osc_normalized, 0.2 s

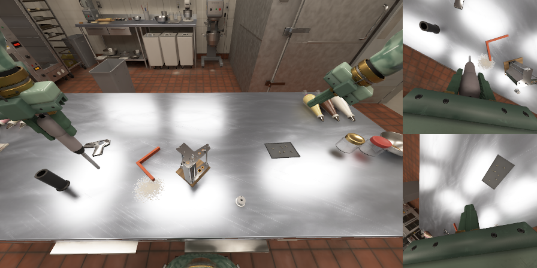R 566 -390 311, 34 32 -88, -60 -65 -47, 0. L 405 362 327, 0 0 -100, 33 -94 0, 34. Base. Head 0 46. Camera 162 0 575, 69 0 -72, 0 -100 0

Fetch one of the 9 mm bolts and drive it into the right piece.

[0.000, 0.000, 0.000, 0.000, 0.000, 0.000, 1.00, 0.000, 0.000, 0.000, 0.000, 0.000, 0.000, 0.56, -0.002, -0.310, 0.000, 0.000, 0.000]
